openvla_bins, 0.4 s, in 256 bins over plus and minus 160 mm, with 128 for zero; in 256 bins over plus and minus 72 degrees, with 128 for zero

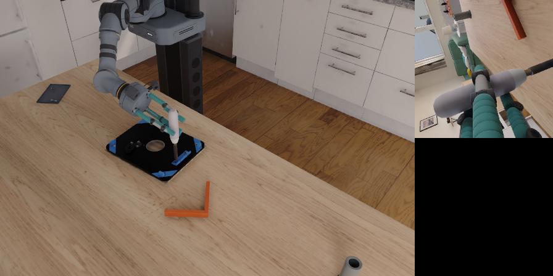R -97 -35 1164, 81 54 -22, -47 83 31, 45. Base. Camera 1651, 0 -77 -64

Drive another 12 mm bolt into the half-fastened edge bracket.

128 130 129 128 128 128 60 128 128 128
